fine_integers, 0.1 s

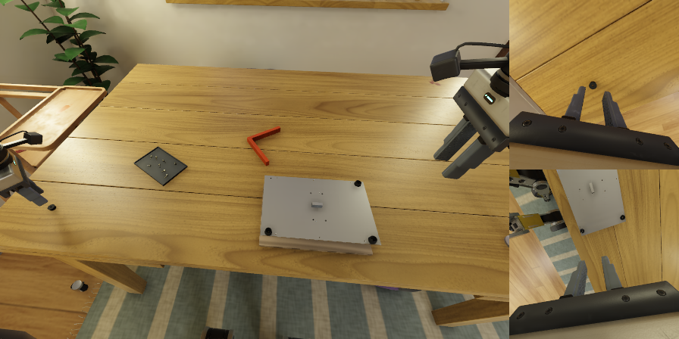R 369 -269 282, 0 0 -100, 100 -8 0, 27. L 370 585 62, 0 0 -100, -65 -76 1, 31. Base. Head 5 50. Camera 117 8 532, 64 6 -77, 10 -100 0
36941,-26854,28228,-23026,-21299,21,2718,37045,58525,6172,29453,-10787,-18,3102,0,0,0,957,8721

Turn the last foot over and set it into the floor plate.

36937,-26915,28221,-23031,-21297,24,2718,37085,58867,5313,29562,-10605,101,3102,-1,0,-3,950,8715
